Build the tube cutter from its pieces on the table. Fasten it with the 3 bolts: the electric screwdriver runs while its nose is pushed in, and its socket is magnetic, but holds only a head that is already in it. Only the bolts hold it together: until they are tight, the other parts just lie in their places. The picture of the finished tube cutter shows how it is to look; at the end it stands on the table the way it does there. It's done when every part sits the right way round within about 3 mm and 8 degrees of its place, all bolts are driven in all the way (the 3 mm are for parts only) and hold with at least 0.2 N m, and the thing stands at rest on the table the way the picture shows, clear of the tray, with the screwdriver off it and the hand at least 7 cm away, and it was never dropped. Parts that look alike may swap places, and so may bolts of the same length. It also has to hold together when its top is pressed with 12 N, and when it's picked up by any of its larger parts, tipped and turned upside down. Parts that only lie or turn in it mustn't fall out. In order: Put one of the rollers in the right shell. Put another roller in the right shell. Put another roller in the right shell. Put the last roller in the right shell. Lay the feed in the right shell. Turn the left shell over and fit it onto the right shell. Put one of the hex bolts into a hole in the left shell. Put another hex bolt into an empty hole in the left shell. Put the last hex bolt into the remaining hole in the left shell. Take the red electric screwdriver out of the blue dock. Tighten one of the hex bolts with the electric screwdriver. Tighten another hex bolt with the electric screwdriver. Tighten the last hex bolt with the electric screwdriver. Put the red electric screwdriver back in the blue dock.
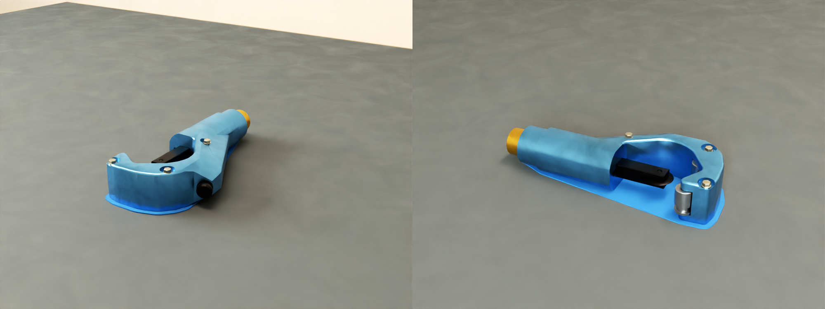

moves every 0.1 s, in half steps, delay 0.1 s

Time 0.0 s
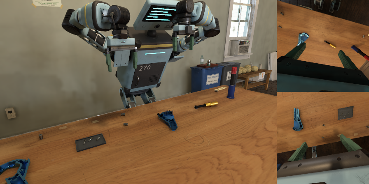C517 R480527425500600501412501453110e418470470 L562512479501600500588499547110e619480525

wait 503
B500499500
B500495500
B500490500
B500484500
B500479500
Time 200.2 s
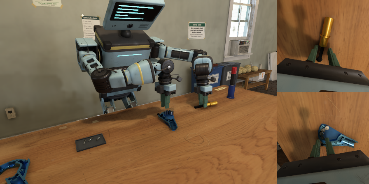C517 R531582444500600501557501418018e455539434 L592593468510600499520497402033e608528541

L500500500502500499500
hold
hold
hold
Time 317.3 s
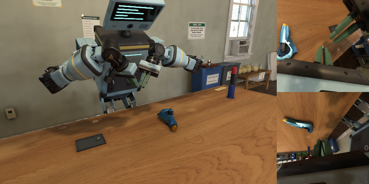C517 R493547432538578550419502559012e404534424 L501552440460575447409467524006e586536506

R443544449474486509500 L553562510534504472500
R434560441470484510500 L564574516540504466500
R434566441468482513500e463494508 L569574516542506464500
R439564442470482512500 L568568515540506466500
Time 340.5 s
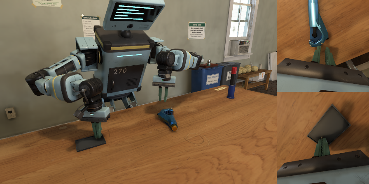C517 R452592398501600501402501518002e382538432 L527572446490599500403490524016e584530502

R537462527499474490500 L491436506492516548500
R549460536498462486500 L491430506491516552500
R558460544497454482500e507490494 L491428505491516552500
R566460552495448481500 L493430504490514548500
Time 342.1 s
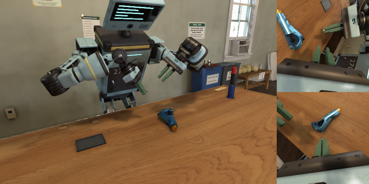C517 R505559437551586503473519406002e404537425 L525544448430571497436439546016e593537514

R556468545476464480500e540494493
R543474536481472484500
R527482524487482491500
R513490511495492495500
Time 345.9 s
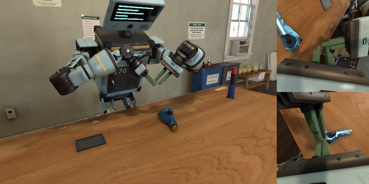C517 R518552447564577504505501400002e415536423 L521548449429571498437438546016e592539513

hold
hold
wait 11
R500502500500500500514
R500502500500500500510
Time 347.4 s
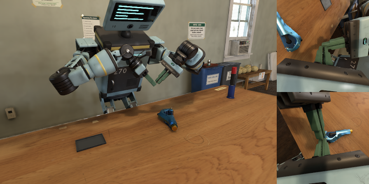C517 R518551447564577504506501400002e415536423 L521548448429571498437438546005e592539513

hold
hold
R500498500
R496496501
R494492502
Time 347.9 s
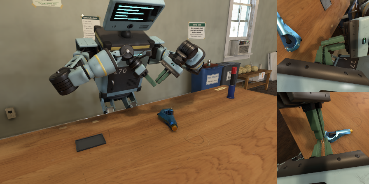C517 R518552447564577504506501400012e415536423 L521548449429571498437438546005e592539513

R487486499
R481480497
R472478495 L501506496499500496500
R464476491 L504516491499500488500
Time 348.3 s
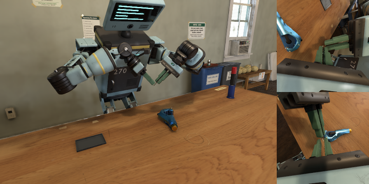C517 R516549447564577504505501400012e412535423 L521548449429570498437438546005e592539513

R454480484 L507534481500502477500
R444486476 L512550470499504467500
R440492471 L513568457498504455500
R443496472 L515578448497504445500
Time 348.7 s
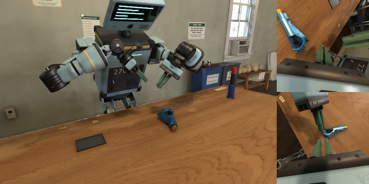C517 R506545444564577504505500400012e402532424 L522555445441580499429448548005e589537509

R457500481 L518576452499506444500
R472500487 L521566457500506448500
R488500493 L522558465499504452500
L519548472500504461500
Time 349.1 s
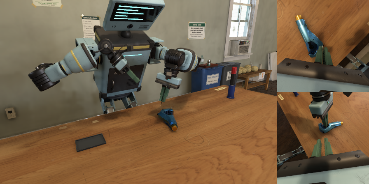C517 R497544440564577504505501400012e391532426 L525569436472596500417475551004e580531498

R500500500 L516536481498502471500
L509524489499502482500
L503512495
hold
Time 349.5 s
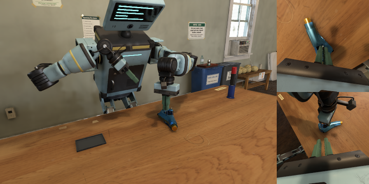C517 R496544439564577504506501400012e390532427 L529579430498600501415498553004e573530493

hold
hold
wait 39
L500504500
L500508500
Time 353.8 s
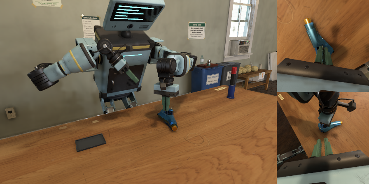C517 R496544439564577504506501400012e390532427 L529580430499600500415499553004e573530493

L502510499
L499508498
hold
L498504501
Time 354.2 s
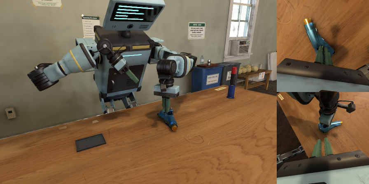C517 R496544439564577504506501400012e390532427 L529581430499600501415499553004e573530493

L498504501
L498506501
L500508500
L500510500
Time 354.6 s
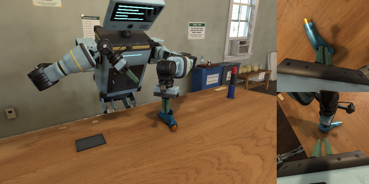C517 R496544439564577504506501400012e390532427 L529582430499600500415499553004e573531493

L499510498
L499510498
L500510500
L498510501
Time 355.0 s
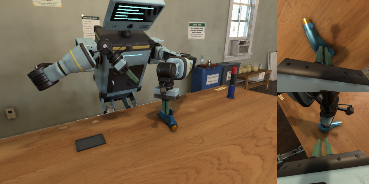C517 R496544439564577504506501400012e390532427 L529585430499600501415499553004e572532493

L500500500
hold
hold
hold
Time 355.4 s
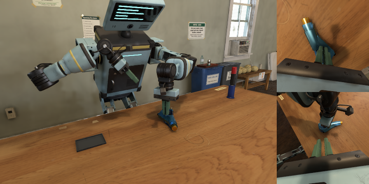C517 R496544439564577504506501400012e390532427 L529585430499600501415499553004e573532493

hold
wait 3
L499502498
L499506498
hold
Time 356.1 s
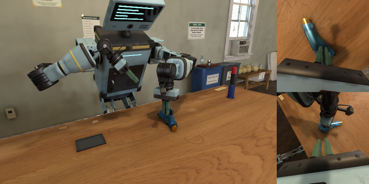C517 R496544439564577504506501400012e390532427 L529585430499600501415499553004e572532493

L500500500
hold
hold
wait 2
L500500500500500500514
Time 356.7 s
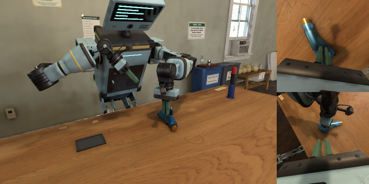C517 R496544439564577504506501400012e390532427 L529585430499600500415499553004e573532493

L500500500500500500507
hold
L499496498
L498492499
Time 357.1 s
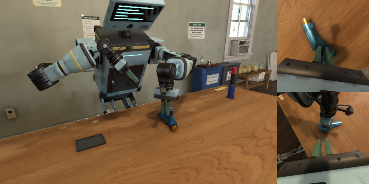C517 R496544439564577504506501400012e390532427 L529585430499600501415499553011e573532493

L496484501
L496474501
L500470500
L502470499
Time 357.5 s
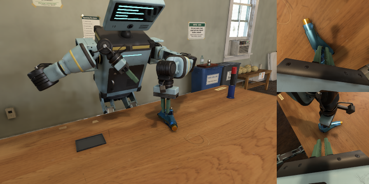C517 R496544439564577504506501400012e390532427 L529581430499600500415499553011e573530493

L504472499
L502478499
L500488500
L500496500
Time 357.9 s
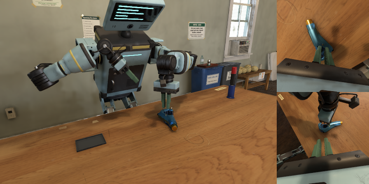C517 R496544439564577504506501400012e390532427 L529576429499600500415499553011e573528493

hold
hold
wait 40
L501500502500500500534
L505492505
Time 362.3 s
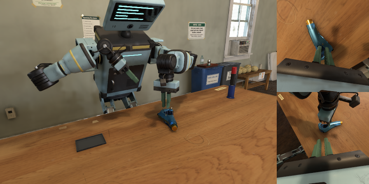C517 R496544439564577504506501400012e390532427 L529575430499600500415499553013e573527493

L513478509500498500500
L526458513500496500500
L539440520500494500500
L552428529500492500500e545456527
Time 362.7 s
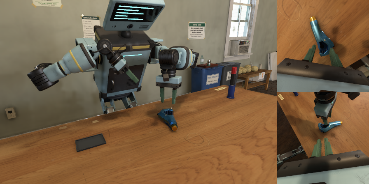C517 R496544439564577504506501400012e390532427 L533569432499600500414499551045e576525494

L562422537502490499500e551442536
L566424538502490499500e551436542
L566430538500490500500e548438547
L569430539500488500500e545440552
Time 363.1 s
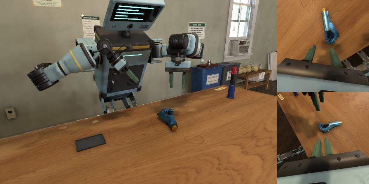C517 R496544439564577504506501400012e390532427 L546553439499600500411499545045e586514502

L572430543502488499500e542440555
L572432545502490499500e536442556
L572434545502490501500e533448559
L574434544500488500500
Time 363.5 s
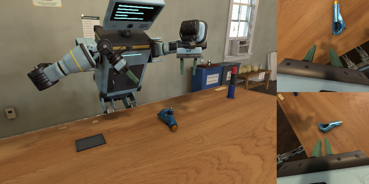C517 R496544439563577504506501400012e390531427 L560540448500600501408499538045e596502514

L577448545502486499500e525462562
L577448545500488500500e524460564
L576454550500488500500e520462567
L576460552500488500500
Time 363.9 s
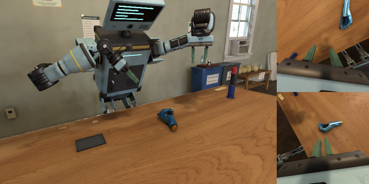C517 R496544439563577504506501400012e390532427 L576527457499600501404499530045e602492527

L581470554502486499500
L585472552500486500500e517496555
L584480550500486500500
L582486550502486499500
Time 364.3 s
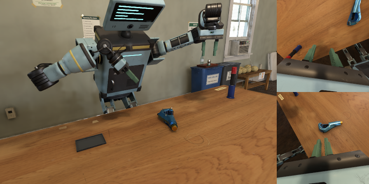C517 R496544439564577504506501400012e390532427 L596519470499600500402499519045e606489541

L585490553501486498500
L589500552499486498500
L589508552500486500500
L589516552500486500500e507512542
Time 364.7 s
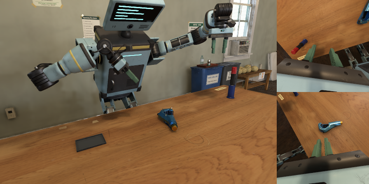C517 R496544439564577504506501400012e390532427 L614518481499600500400499508045e609492551

L587522551502486499500
L584526550501486498500
L581530546499486498500
L581538546500486500500
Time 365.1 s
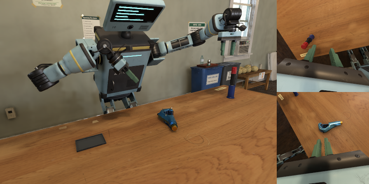C517 R496544439564577504506501400012e391532426 L630522491499600500400499499045e610495559

L577544547500488500500
L568548544499490498500
L556546539499490498500
L541538528e502508516
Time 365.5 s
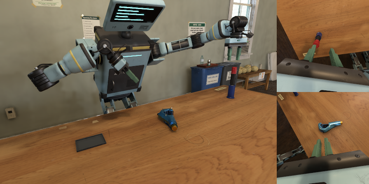C517 R496544439564577504506501400012e391532426 L648532502499600500401499489045e611500564

L526526520500496500500
L513512511
hold
L500498500
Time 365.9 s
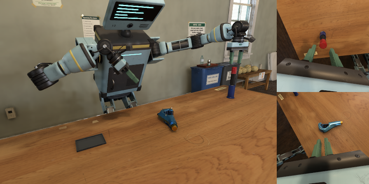C517 R496544439564577504506501400012e390531427 L653537506499600500401499486045e612502567

hold
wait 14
L500502500
L500506500
L500510500
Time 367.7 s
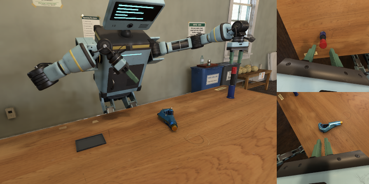C517 R496544439564577504506501400012e390531427 L653537506499600500401499486045e612502567

L500518500501500498500
L498526501
L500536500
L502544499
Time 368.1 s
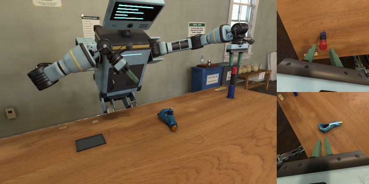C517 R496544439564577504506501400012e390531427 L653541506500600501401500487045e612503568

L500548500
L498546499
L498544499
L499536498
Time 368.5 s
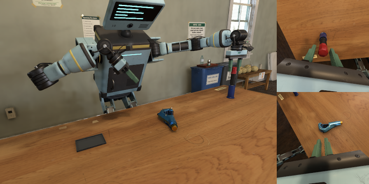C517 R496544439564577504506501400012e390531427 L653551505500600501401500486045e612506569

L500526500
L500516500
hold
hold
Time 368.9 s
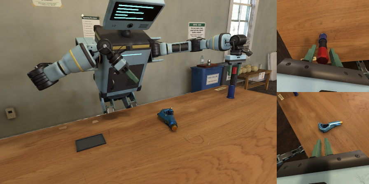C517 R496544439564577504506501400012e390531427 L653557505500600501401500486045e612508570

hold
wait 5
L500500500500500500460
L500500500500500500460
L500500500500500500460
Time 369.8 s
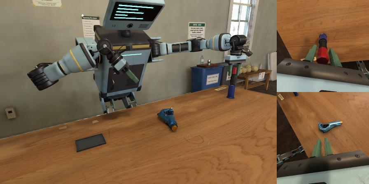C517 R496544439564577504506501400012e390531427 L653557505500600501401500486034e612508570

hold
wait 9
L499498498
L499492498
L499480498
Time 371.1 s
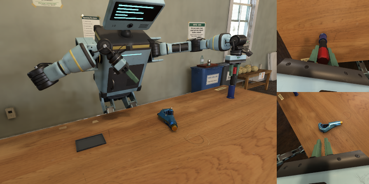C517 R496544439564577504506501400012e390531427 L653557505500600501401500486027e612508570

L498462499
L498448501
L500440500
L502438499
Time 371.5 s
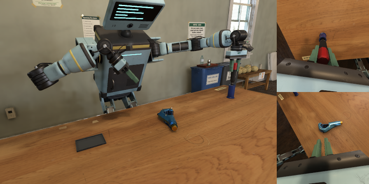C517 R496544439564577504506501400012e390531427 L653548505500600500401500486027e612506569

L500436500
L496438499e497474490
Re501504498 L486444494
L470460488e497484497
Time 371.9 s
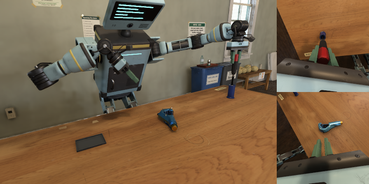C517 R496544439564577504506500400012e390531427 L652535505500600500401500486027e612502567

L449478479500502500500
L431486467498504501500
L419504460501504502500
L413510455501504502500
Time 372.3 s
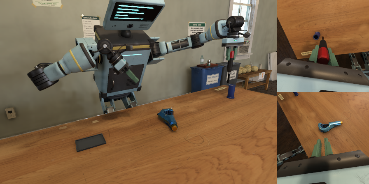C517 R496544439564577504506501400012e390531427 L640531499500600500401500488027e611500567

L406512451500504500500
L404510452500504500500e499492480
L407510455500504500500
L407508455499504502500
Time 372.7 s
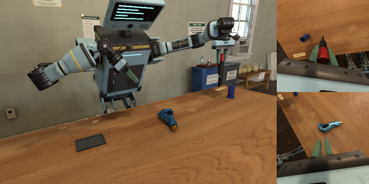C517 R496544439563577504506501400012e390531427 L620534489500600501400500491027e611500563

L404506454499504502500
L402508452500504500500e493486452
L401508455500504500500
L403508456500504500500
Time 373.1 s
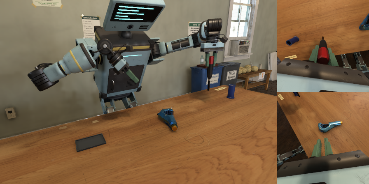C517 R496544439563577504506501400012e391532426 L600536479500600500400500494027e611498555

L404508452501504502500
L408510451501504502500e482486434
L408508453498506501500
L409508454
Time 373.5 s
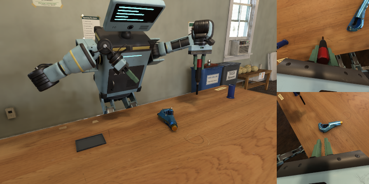C517 R496544439563577504506501400012e391532426 L579538469499600500400499497027e608495541

L404510454500504500500
L400512453501504502500e462488423
L401512455500504500500
L408508459498504501500
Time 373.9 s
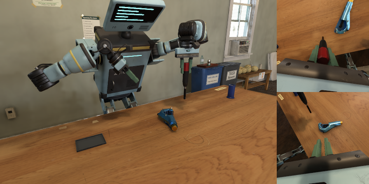C517 R496544439563577504506501400012e391532426 L558541459499600500400499500027e601493525

L417506463498504501500
L436504470
L457502481500502500500
L476500488
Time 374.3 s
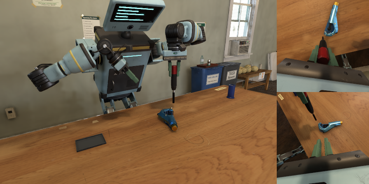C517 R496544439563577504506501400012e391532426 L542542451499600500400500503027e592492512

hold
hold
hold
hold
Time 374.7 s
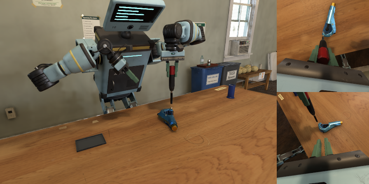C517 R496544439564577504506501400012e391532426 L540542450499600500400499503027e590492510

hold
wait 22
L499500496
L497504490
L499508490
